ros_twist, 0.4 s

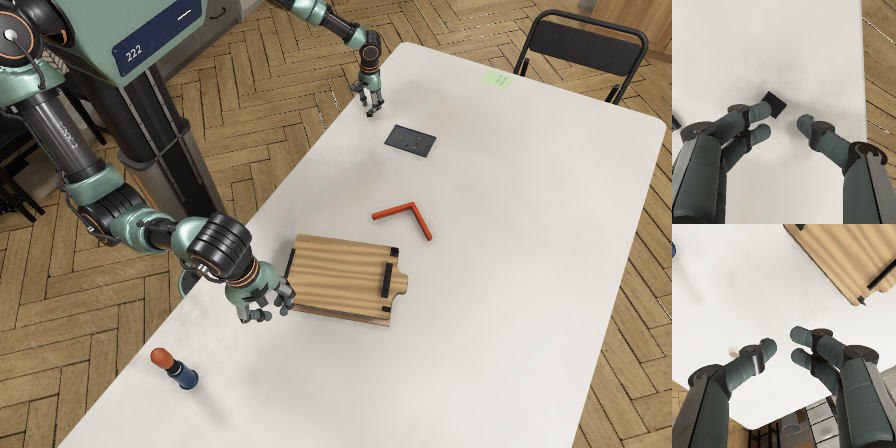R 533 -281 326, 14 7 -99, 44 89 13, 12, tips 0 -15 146, 12 14 146, -12 14 147. L 263 583 28, 0 0 -100, -94 34 0, 23, tips 0 21 146, 12 -20 146, -12 -20 147. Base. Camera 833 -477 1088, -32 45 -83, 85 52 -5

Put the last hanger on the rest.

right_twist: {linear: {x: 0.000, y: 0.000, z: 0.000}, angular: {x: 0.00, y: 0.00, z: 0.00}}
right_gripper: {position: 0.012}
right_thumb: {thumb_x: 0.000, thumb_y: 0.000, thumb_z: 0.000}
right_index: {index_x: 0.000, index_y: 0.000, index_z: 0.000}
right_middle: {middle_x: 0.000, middle_y: 0.000, middle_z: 0.000}
left_twist: {linear: {x: 0.008, y: -0.012, z: -0.004}, angular: {x: 0.00, y: 0.00, z: 0.00}}
left_gripper: {position: 0.023}
left_thumb: {thumb_x: 0.000, thumb_y: 0.000, thumb_z: 0.000}
left_index: {index_x: 0.000, index_y: 0.000, index_z: 0.000}
left_middle: {middle_x: 0.000, middle_y: 0.000, middle_z: 0.000}
cmd_vel: {linear: {x: 0.000, y: 0.000}, angular: {z: 0.000}}
